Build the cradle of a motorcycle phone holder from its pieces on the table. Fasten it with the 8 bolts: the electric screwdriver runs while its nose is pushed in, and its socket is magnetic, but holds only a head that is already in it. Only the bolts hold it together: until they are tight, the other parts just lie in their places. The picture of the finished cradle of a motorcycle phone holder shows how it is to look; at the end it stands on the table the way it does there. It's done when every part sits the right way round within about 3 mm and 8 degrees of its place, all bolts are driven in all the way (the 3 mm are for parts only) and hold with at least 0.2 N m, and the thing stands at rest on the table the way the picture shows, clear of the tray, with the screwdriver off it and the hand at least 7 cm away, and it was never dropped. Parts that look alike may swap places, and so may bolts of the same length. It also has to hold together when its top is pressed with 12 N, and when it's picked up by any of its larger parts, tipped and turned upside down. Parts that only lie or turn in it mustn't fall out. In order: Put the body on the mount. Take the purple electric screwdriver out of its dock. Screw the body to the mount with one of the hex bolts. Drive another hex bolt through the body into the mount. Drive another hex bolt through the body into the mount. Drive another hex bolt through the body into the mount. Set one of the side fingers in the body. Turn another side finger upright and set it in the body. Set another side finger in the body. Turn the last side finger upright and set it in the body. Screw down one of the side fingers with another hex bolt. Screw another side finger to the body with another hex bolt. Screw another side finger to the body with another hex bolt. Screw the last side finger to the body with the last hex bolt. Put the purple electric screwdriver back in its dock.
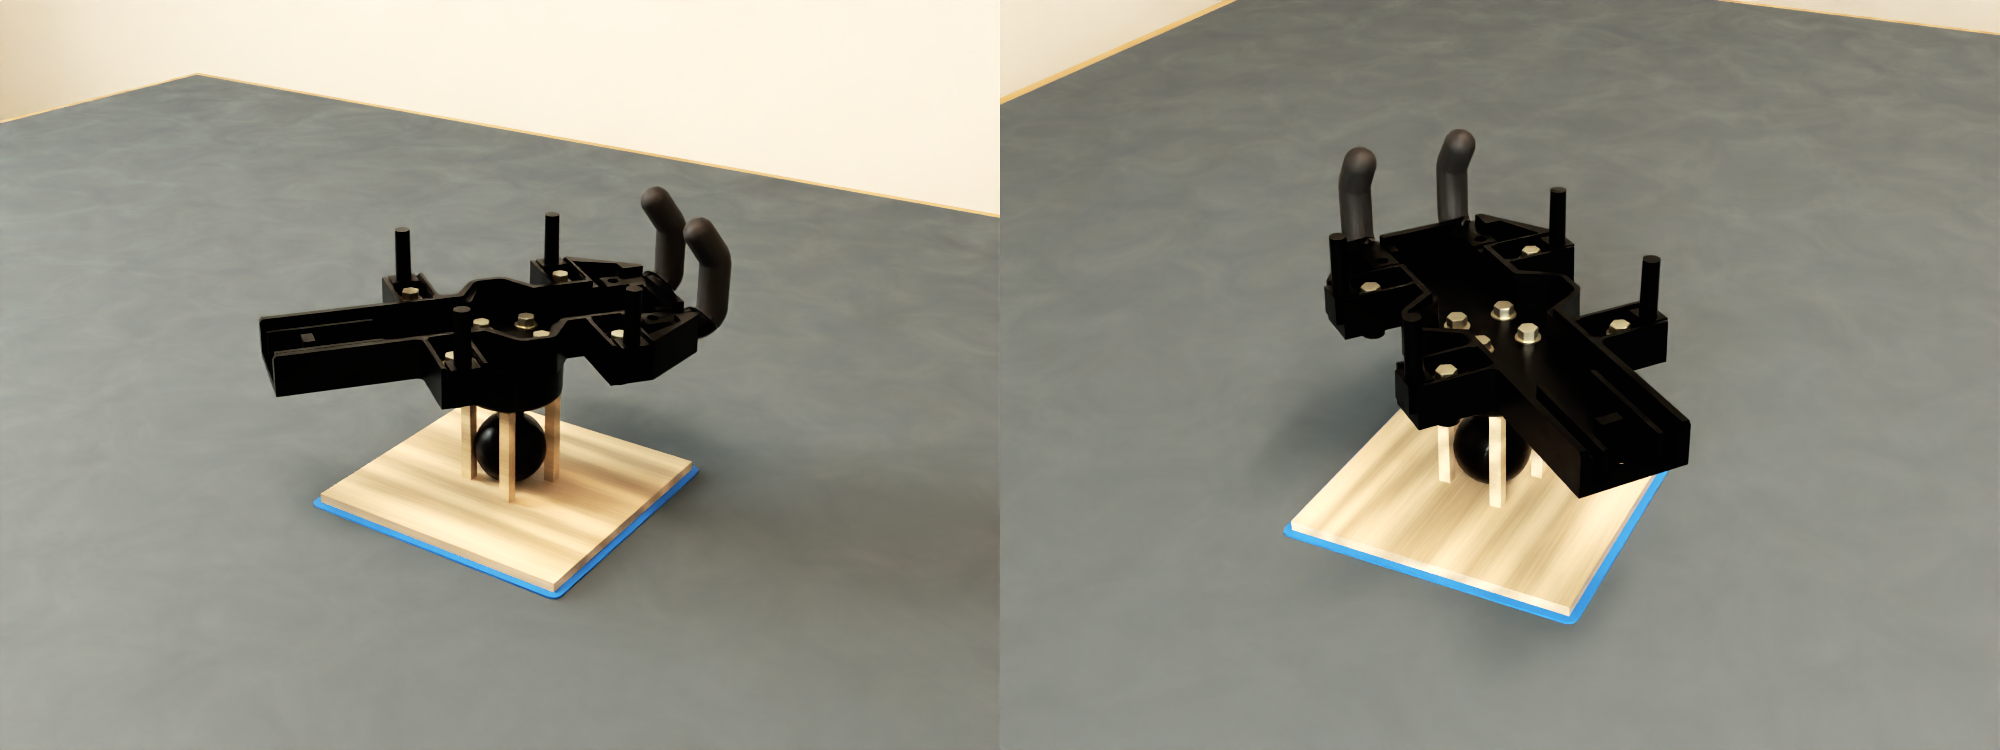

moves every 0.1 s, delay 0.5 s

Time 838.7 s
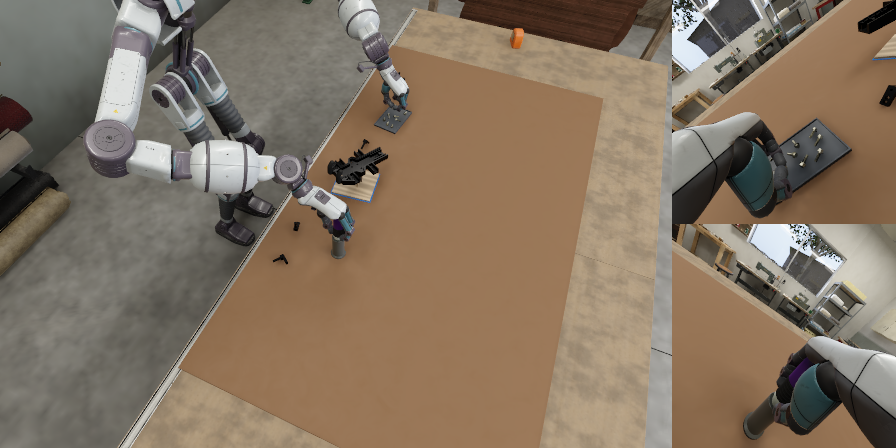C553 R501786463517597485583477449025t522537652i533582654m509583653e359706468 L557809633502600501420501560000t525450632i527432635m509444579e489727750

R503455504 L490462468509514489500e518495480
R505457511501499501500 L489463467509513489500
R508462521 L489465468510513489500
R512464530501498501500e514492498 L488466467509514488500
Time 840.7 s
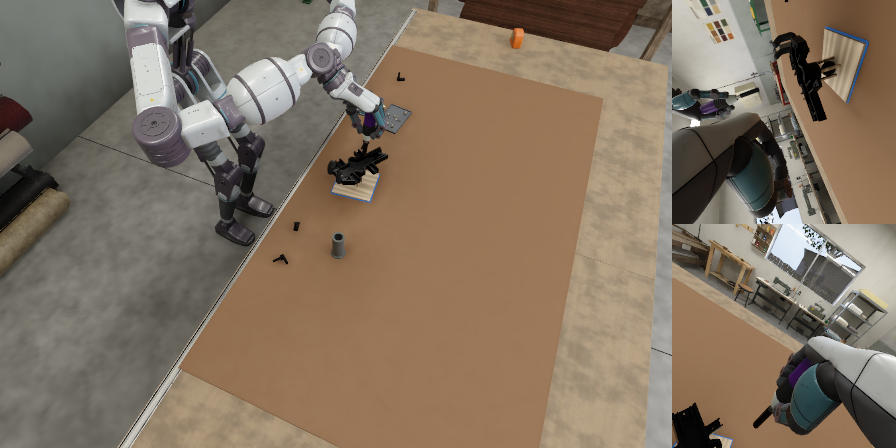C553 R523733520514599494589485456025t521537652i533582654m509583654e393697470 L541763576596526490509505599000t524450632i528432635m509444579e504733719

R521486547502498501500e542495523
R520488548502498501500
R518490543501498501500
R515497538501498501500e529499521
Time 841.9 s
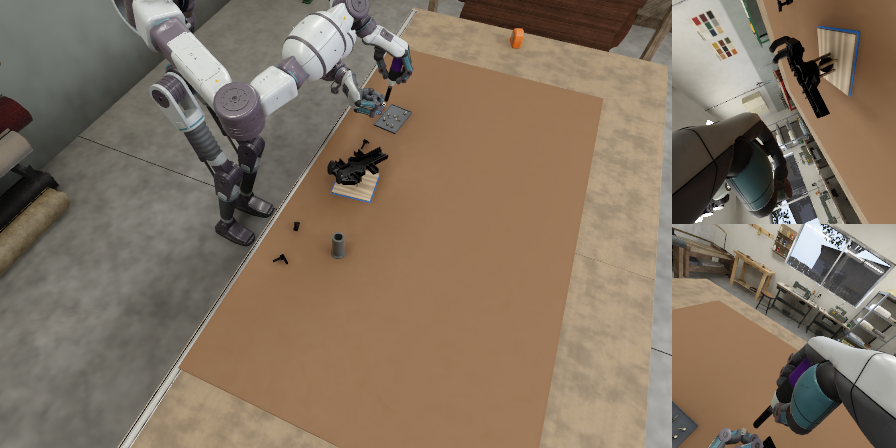C553 R543725570509600502593492463025t521537652i533582654m509583654e438697493 L541761576597518484516503599000t524450632i528432635m509444579e503732723

hold
hold
hold
hold
hold
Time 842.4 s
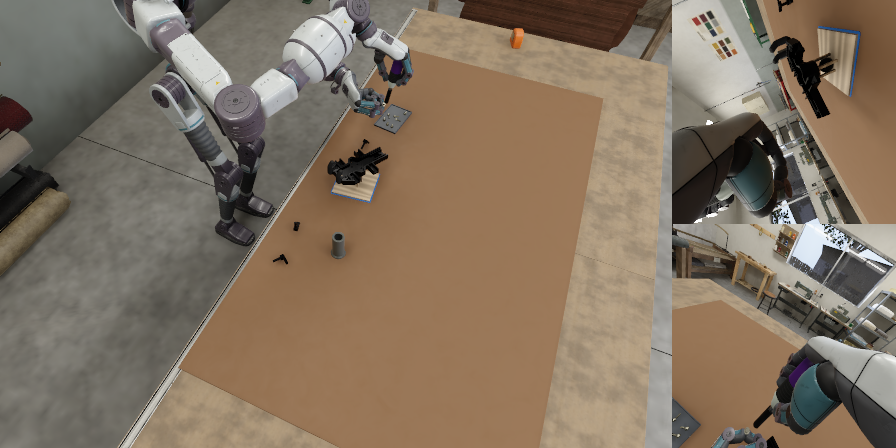C553 R544727570509600503593492464025t521537652i533582654m509583654e438698493 L541761576597518484516503599000t524450632i528432635m509444579e503732723

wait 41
Rt503524492
hold
Lt502493496
hold
hold
hold
hold
hold
hold
hold
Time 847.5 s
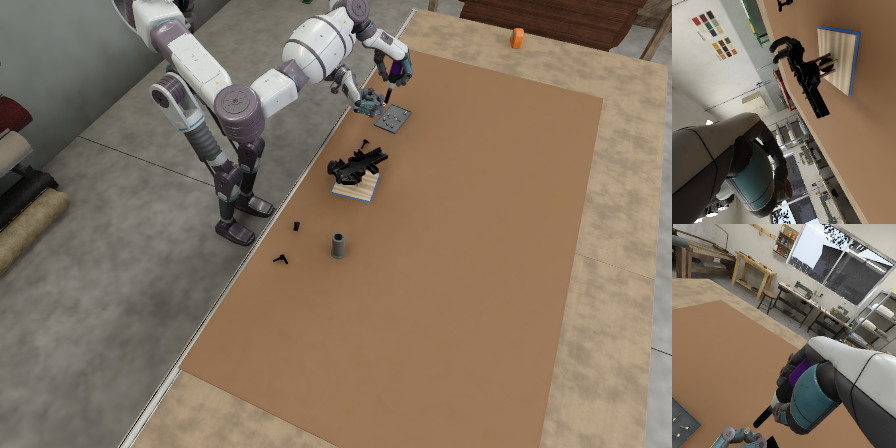C553 R544727570509600503593492464025t522537652i533582654m509583654e438699493 L541761576597518484516503599000t525450632i528432635m509444579e503732723

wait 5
Rt502524492
hold
hold
hold
hold
R498500502500500498500
R491505508499501494500
R486508512499501491500e492510496
R489507509
R495503503500500497500 L500498500
hold
R500502500
R500501500
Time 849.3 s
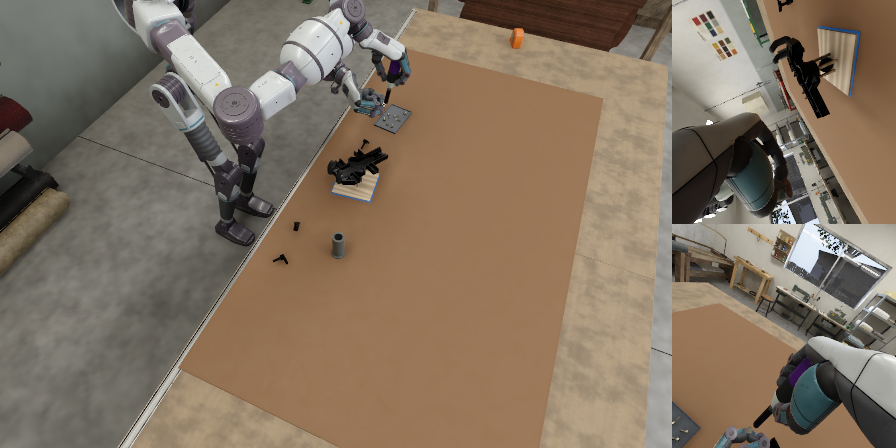C553 R542729572514599502592487463025t521537652i533582654m509583654e437700493 L541761576597518484516503599000t525450632i528432635m509444579e503732723

R499501501 L499500500
hold
hold
hold
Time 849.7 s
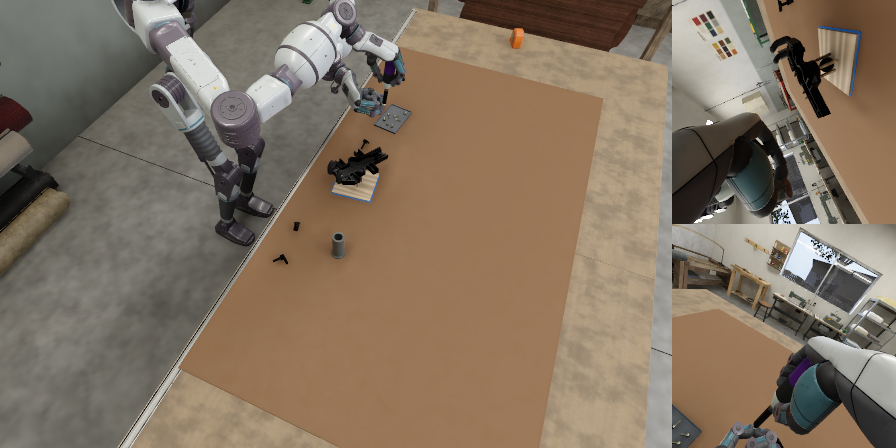C553 R540730573519598502591483463025t521537652i533582654m509583654e435702492 L541761576597518484516503599000t525450632i528432635m509444579e503732723

hold
hold
hold
R499499500500498500500
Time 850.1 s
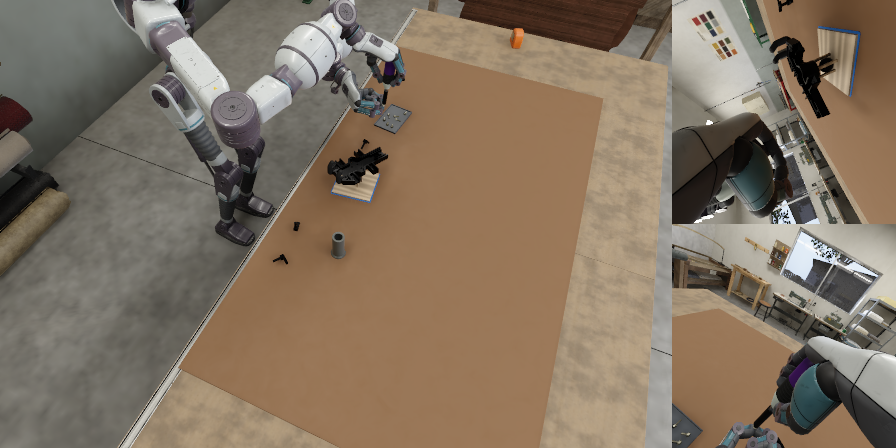C553 R540731574519598502591483463025t521537652i533582654m509583654e435703492 L541761576597518484516503599000t525450632i528432635m509444579e503732723

R498499500499489498500
R497499500499480496500
R496499499499476496500e474497481
R497499499499475496500 Lt500492496
R498499500499475496500
R498500500500475496500e478495485
R498500499500475496500
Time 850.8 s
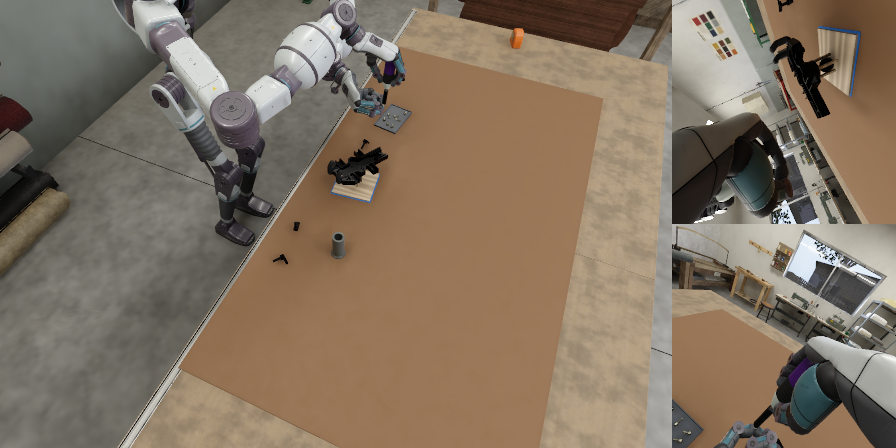C553 R540731574519598502592483465025t521537652i533582654m509583654e433703491 L541761576597518484516503599000t525450632i528432635m509444579e503732723

R498500499499474497500
R499499500499474497500 Lt501493496
R500500500499475497500
R500500500499475497500e498488497
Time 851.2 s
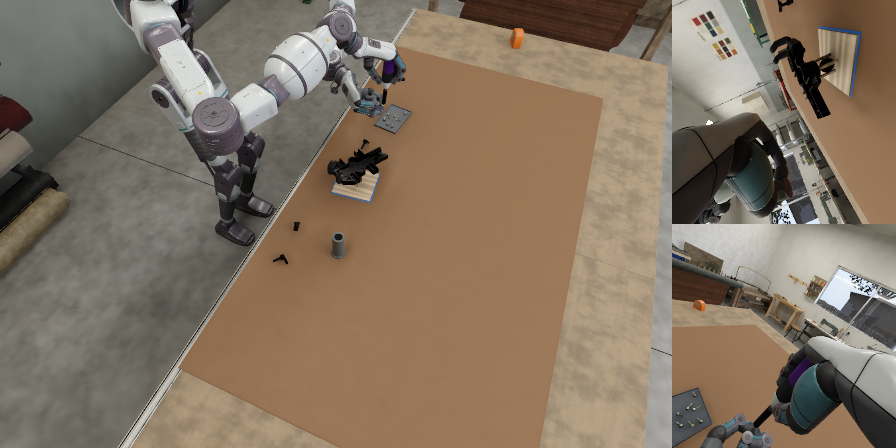C553 R539731574523597507597477502025t521537652i533582654m509583654e424701484 L541761576597518484516503599000t525450632i528432635m509444579e503732723

R500499500498475498500
R500498500498475498500
R500499501498477498500
R499499503498485498500t502523492
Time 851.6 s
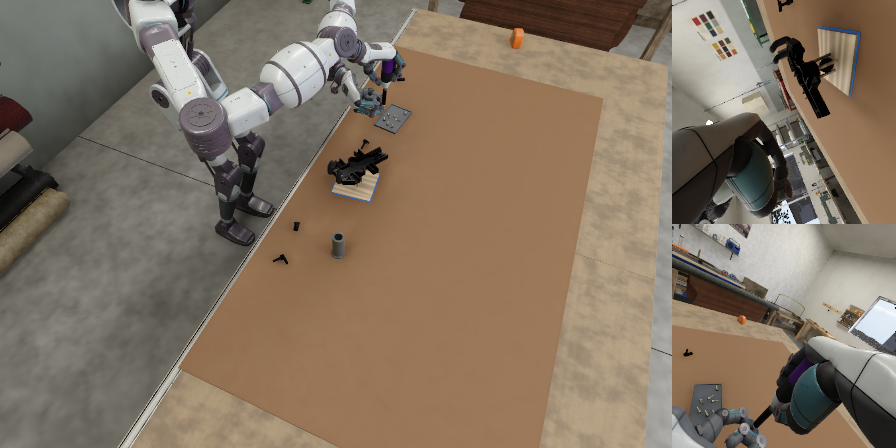C553 R538731574524596513589473537025t521537652i533582654m509583654e418698480 L541761576597518484516503599000t525450632i527432635m509444579e503732723

R498499504497494498500 Lt502491496i502508496
R497499504497499498500
R497499503498500498500
R498499502499500499500
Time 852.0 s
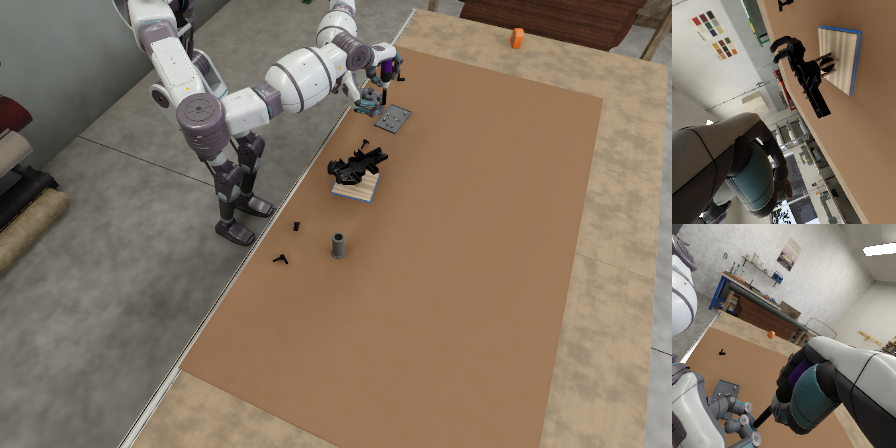C553 R538731575522596518569472566025t521537652i533582654m509583654e418695479 L541761576597518484516503599000t525450632i527432635m509444579e503732723

Lt501492495
hold
R500499500
hold
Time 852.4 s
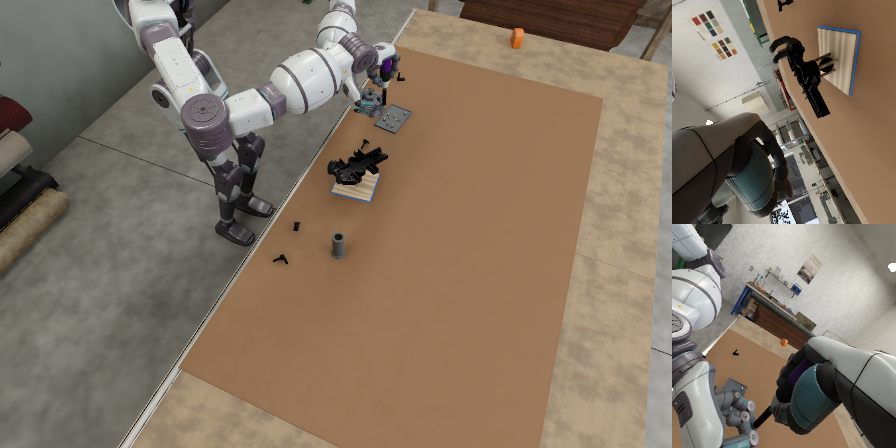C553 R537731576522596517559473576025t521537652i533582654m509583654e420695480 L541761576597518484516503599000t525450633i528432635m509444579e503732723

hold
L500500500t500494497i500506497
Lt500499499i500501499
Lt500501500i500499500
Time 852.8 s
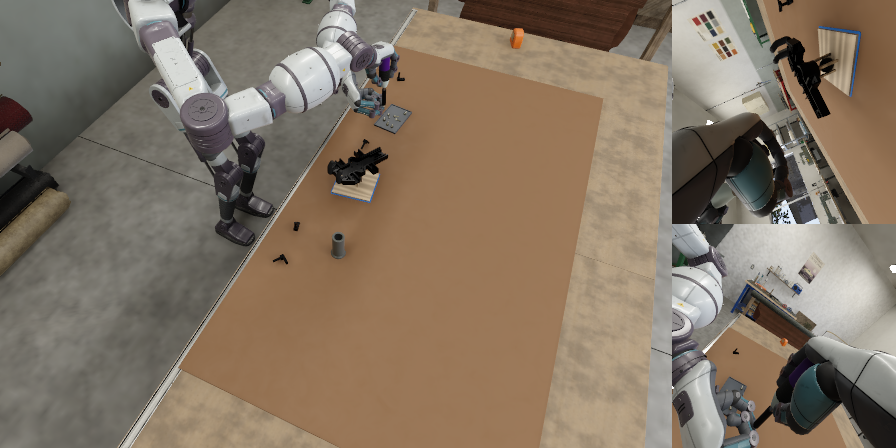C553 R537732576523596516559473576025t521537652i533582654m509583654e420695480 L541761576597518484516503599000t525450633i529432635m509444579e503732723

hold
Lt500501500i500498500
Lt500502500
Lt500504500i500497500
hold
Lm500501502
Lm500501507
